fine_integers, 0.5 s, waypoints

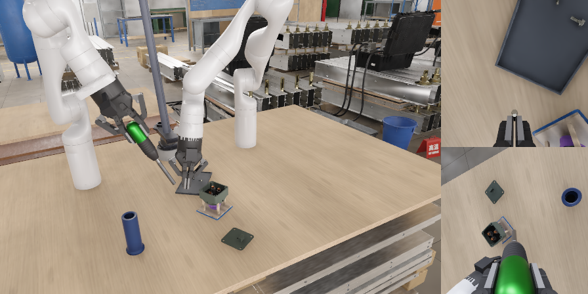R 410 -194 299, 13 41 -90, -23 -87 -43, 32. L 339 -50 73, 12 -21 -97, 25 95 -18, 2. Camera 1184 -330 605, -82 39 -43, 45 89 -3
40989,-19390,29872,-26756,3551,-1030,3226,33913,-4988,7283,3636,29589,-2960,171

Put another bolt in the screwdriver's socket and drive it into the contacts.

41036,-19293,29640,-26739,3558,-1034,40,37154,-6084,9524,-5413,30993,-6253,0
